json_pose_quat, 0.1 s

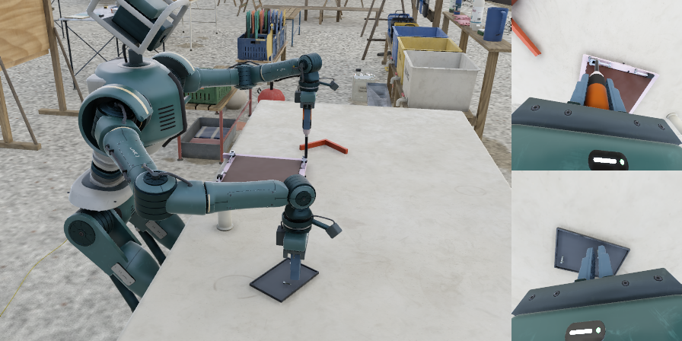R 523 -369 40, 1 0 -100, -3 -100 0, 8. L 496 311 170, 0 1 -100, 1 -100 -1, 30. Base. Camera 586 -1358 738, -14 90 -41, 99 16 1
{"right": {"position": [0.523, -0.369, 0.040], "rotation": [0.001, -1.000, 0.013, -0.003], "gripper": 0.008}, "left": {"position": [0.496, 0.311, 0.170], "rotation": [0.003, -1.000, -0.004, -0.001], "gripper": 0.030}, "base": [0.000, 0.000, 0.000]}

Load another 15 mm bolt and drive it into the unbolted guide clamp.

{"right": {"position": [0.524, -0.369, 0.040], "rotation": [0.001, -1.000, 0.013, -0.002], "gripper": 0.009}, "left": {"position": [0.496, 0.311, 0.164], "rotation": [0.001, -1.000, -0.004, -0.001], "gripper": 0.000}}
